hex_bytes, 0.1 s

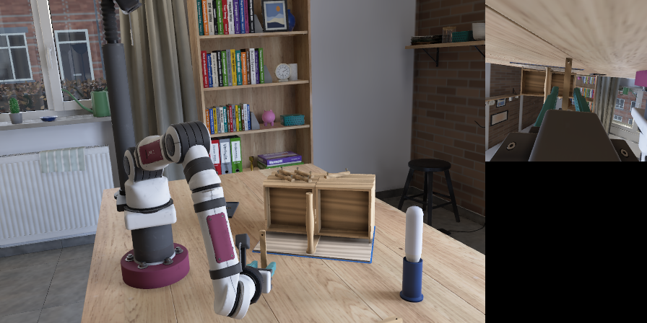R 20 454 873, 25 26 93, -97 0 26, 30. Camera 523, -1 23 97, 100 6 0

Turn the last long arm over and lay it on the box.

7F58008008008817FF9EC
